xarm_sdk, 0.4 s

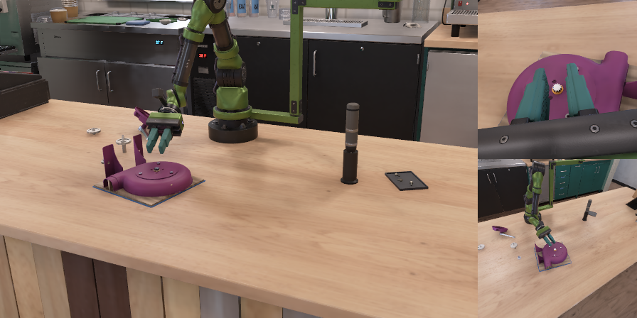R 438 -19 102, 89 22 -39, 24 -97 1, 24. Camera 1647 826 614, -84 -41 -36, -43 90 -2
arm.set_servo_cartesian([438.3, -19.2, 101.7, 179.0, -67.0, 14.9])
arm.set_gripper_position(217)

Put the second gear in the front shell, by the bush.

arm.set_servo_cartesian([433.8, -62.2, 164.1, 171.9, -54.3, 24.3])
